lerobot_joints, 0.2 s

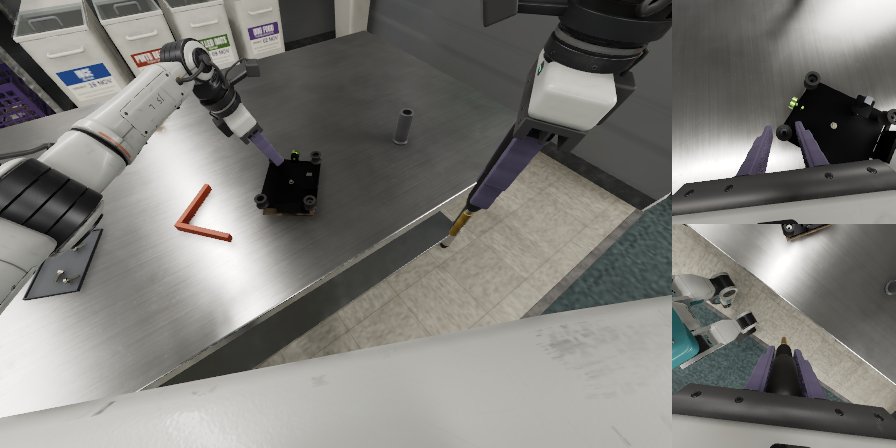R joints 99 63 -73 125 -72 108 13, 340 -260 219, 0 0 -100, 79 -62 0, 34. L joints 74 9 -59 40 -107 77 -41, 668 63 50, 16 -35 -92, -91 -41 0, 42. Torso joints 284. Camera 140 -12 481, 55 -9 -83, -17 -99 0
{"right_j1.pos": 98.9, "right_j2.pos": 63.3, "right_j3.pos": -72.6, "right_j4.pos": 125.0, "right_j5.pos": -71.7, "right_j6.pos": 107.9, "right_j7.pos": 13.5, "right_grip.pos": 27, "left_j1.pos": 74.0, "left_j2.pos": 8.6, "left_j3.pos": -59.3, "left_j4.pos": 40.5, "left_j5.pos": -107.1, "left_j6.pos": 77.3, "left_j7.pos": -40.6, "left_grip.pos": 33, "t1.pos": 284.1}

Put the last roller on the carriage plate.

{"right_j1.pos": 99.0, "right_j2.pos": 63.3, "right_j3.pos": -72.6, "right_j4.pos": 125.0, "right_j5.pos": -71.5, "right_j6.pos": 108.0, "right_j7.pos": 13.5, "right_grip.pos": 19, "left_j1.pos": 74.2, "left_j2.pos": 8.7, "left_j3.pos": -59.3, "left_j4.pos": 40.7, "left_j5.pos": -107.0, "left_j6.pos": 77.5, "left_j7.pos": -40.4, "left_grip.pos": 33, "t1.pos": 284.2}
